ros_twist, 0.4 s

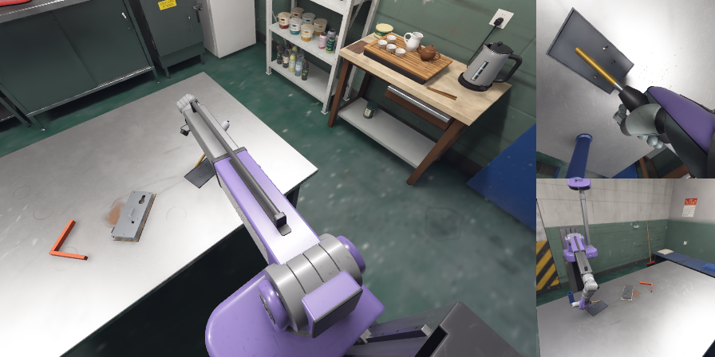R 682 -168 91, -83 -31 -46, 51 -11 -85, 0, tips 36 65 102, 19 31 73, 5 28 74, -8 26 69, -20 27 70. Base. Head -38 55. Camera 14 126 894, 45 -35 -82, -61 -79 0

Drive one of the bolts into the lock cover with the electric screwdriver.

twist: {linear: {x: -0.004, y: -0.012, z: -0.040}, angular: {x: 0.01, y: 0.00, z: 0.02}}
gripper: {position: 0.000}
thumb: {thumb_x: 0.000, thumb_y: 0.000, thumb_z: 0.000}
index: {index_x: 0.000, index_y: 0.000, index_z: 0.000}
middle: {middle_x: 0.002, middle_y: 0.001, middle_z: 0.002}
ring: {ring_x: 0.000, ring_y: 0.000, ring_z: 0.000}
little: {little_x: 0.000, little_y: 0.000, little_z: 0.000}
cmd_vel: {linear: {x: 0.000, y: 0.000}, angular: {z: 0.000}}
head: {pan: 0.00, tilt: 0.00}
